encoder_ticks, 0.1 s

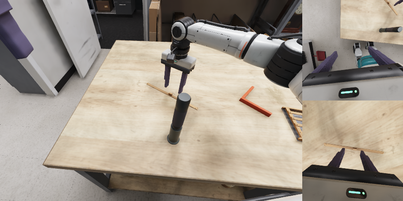R joints 88 25 -91 60 89 -88 82, 594 -194 60, 0 0 -100, 73 69 0, 64. L joints 141 40 -90 97 135 -115 67, 325 184 415, 0 1 -100, 0 -100 -1, 128. Torso joints 280. Base. Camera 148 -13 487, 66 -11 -74, -16 -99 0
3045,2329,1018,2735,3060,1050,2984,64,3648,2502,1018,3155,3589,745,2815,128,280,0,0,2048

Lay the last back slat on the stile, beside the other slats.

3039,2325,1017,2728,3058,1055,2981,56,3647,2502,1018,3155,3589,744,2815,128,280,0,0,2048
